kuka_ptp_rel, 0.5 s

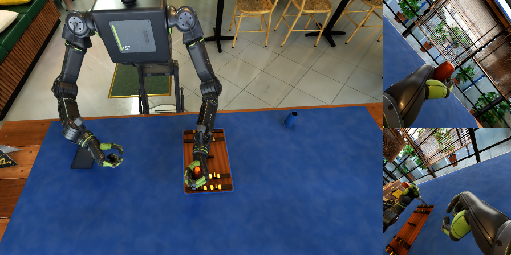R joints 29 32 -34 93 80 -38 34, 538 -50 124, -7 91 -42, 100 8 -1, 2, tips 17 34 106, 19 59 108, 6 43 74, -10 40 66, -21 39 59. L joints 27 21 -20 76 -29 0 143, 685 187 184, 64 -77 5, -76 -64 -12, 0, tips 35 -64 102, 20 -38 68, 6 -36 68, -9 -32 64, -22 -30 62. Torso joints 390. Base. Camera 860 225 824, -53 0 -85, 4 100 -2

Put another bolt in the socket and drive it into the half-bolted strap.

R: GRIP(2.0)
L: PTP_REL {A1 -0.21, A2 0.06, A3 0.13, A4 0.11, A5 0.01, A6 0.10, A7 -0.03}
L: SET_middle({middle_x -0.3, middle_y -0.1, middle_z -0.9})
